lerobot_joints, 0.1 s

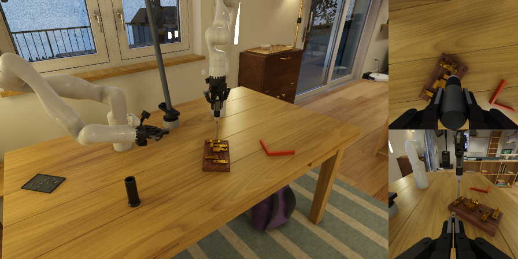R joints -67 62 -49 128 -31 47 143, 334 -213 175, -1 96 -28, 100 1 0, 2. L joints 25 17 -22 101 8 62 140, 357 68 236, 1 0 -100, 16 99 0, 31. Camera 1186 -616 687, -73 49 -48, 57 82 -3
{"right_j1.pos": -66.8, "right_j2.pos": 61.6, "right_j3.pos": -48.7, "right_j4.pos": 127.6, "right_j5.pos": -31.2, "right_j6.pos": 47.0, "right_j7.pos": 143.1, "right_grip.pos": 2, "left_j1.pos": 24.6, "left_j2.pos": 17.5, "left_j3.pos": -21.8, "left_j4.pos": 101.2, "left_j5.pos": 7.5, "left_j6.pos": 62.3, "left_j7.pos": 140.0, "left_grip.pos": 36}

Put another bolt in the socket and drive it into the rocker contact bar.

{"right_j1.pos": -65.7, "right_j2.pos": 62.6, "right_j3.pos": -50.3, "right_j4.pos": 129.5, "right_j5.pos": -33.3, "right_j6.pos": 43.2, "right_j7.pos": 144.0, "right_grip.pos": 0, "left_j1.pos": 24.5, "left_j2.pos": 17.4, "left_j3.pos": -21.9, "left_j4.pos": 101.2, "left_j5.pos": 7.4, "left_j6.pos": 62.3, "left_j7.pos": 140.1, "left_grip.pos": 0}
